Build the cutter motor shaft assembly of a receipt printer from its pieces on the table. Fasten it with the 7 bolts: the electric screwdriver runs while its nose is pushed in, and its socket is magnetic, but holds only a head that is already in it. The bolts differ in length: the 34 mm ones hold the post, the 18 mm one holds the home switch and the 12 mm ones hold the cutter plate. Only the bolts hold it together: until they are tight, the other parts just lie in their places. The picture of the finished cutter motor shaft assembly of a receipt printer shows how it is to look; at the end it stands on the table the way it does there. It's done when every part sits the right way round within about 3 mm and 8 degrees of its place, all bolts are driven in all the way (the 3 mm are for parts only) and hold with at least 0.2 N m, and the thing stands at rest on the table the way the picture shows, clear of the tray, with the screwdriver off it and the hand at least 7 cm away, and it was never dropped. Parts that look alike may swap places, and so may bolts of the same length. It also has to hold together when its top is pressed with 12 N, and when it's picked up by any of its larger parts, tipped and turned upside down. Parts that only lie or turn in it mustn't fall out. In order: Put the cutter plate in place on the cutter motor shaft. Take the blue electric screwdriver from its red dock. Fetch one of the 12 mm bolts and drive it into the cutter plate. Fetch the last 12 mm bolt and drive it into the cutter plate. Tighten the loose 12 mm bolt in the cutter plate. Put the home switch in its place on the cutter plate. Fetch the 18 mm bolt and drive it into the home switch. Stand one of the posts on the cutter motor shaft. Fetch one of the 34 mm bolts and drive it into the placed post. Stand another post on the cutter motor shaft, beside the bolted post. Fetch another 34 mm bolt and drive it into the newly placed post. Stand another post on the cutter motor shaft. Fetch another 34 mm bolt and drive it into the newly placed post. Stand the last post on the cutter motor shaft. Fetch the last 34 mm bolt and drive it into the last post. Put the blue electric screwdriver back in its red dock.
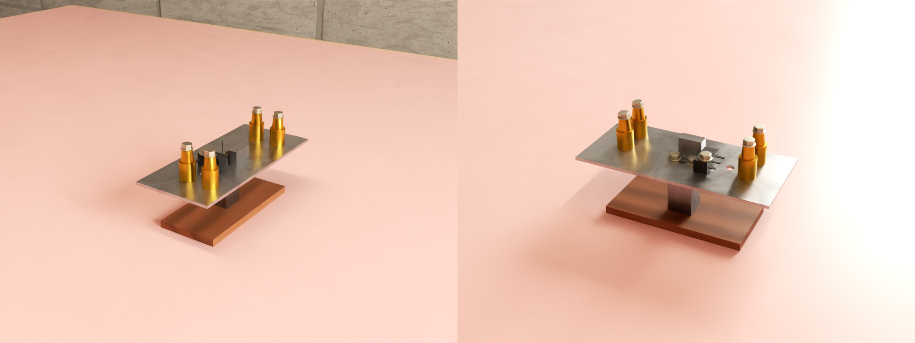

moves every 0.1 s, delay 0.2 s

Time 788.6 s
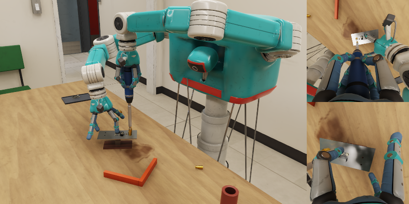C522 R454622482519597487419523554086t500450623i590500614m500550623r404500608e445561560 L475579484500600500420500440019t500514621i517500622m500482622r484500622e532519438

R500492501
R500494500
R501496500
hold
hold
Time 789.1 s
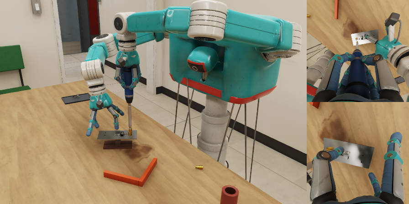C522 R454619482519597487419523554086t500450623i590500614m500550623r404500608e445560561 L475579484500600500420500440019t500514621i517500622m500482622r484500622e532519438

hold
hold
hold
hold
hold
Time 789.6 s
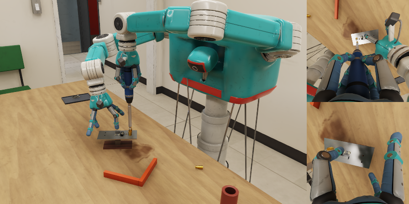C522 R454619482519597487419523554086t500450623i590500614m500550623r404500608e445559561 L475579484500600500420500440019t500514621i517500622m500482622r484500622e532519438

hold
hold
hold
hold
hold
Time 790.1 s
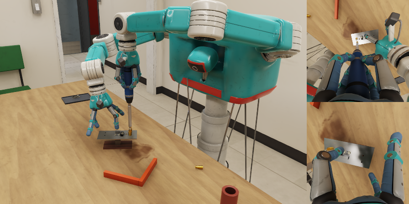C522 R454619482519597487419523554086t500450623i590500614m500550623r404500608e445559561 L475579484500600500420500440019t500514621i517500622m500482622r484500622e532519438

hold
hold
hold
hold
hold
